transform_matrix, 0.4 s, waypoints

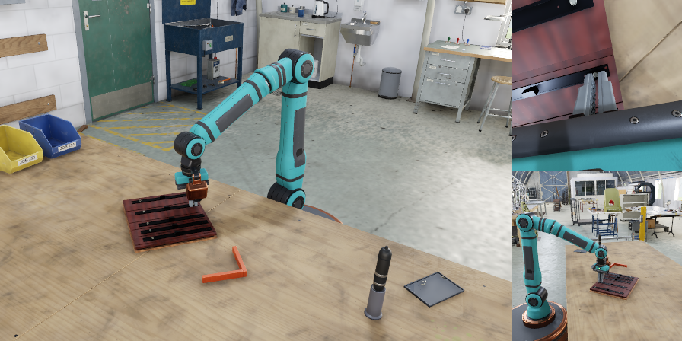R 558 -128 38, -4 3 -100, -79 61 4, 6. Base. Camera 1671 808 858, -77 -47 -43, -54 84 5
matrix: -0.611 -0.791 -0.035 0.558 -0.792 0.610 0.027 -0.128 0.000 0.044 -0.999 0.038; gripper: 0.006
base: 0.000 0.000 0.000

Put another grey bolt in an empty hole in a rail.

matrix: -0.107 -0.993 -0.042 0.554 -0.994 0.107 -0.003 -0.126 0.008 0.041 -0.999 0.036; gripper: 0.007
base: 0.000 -0.001 0.000
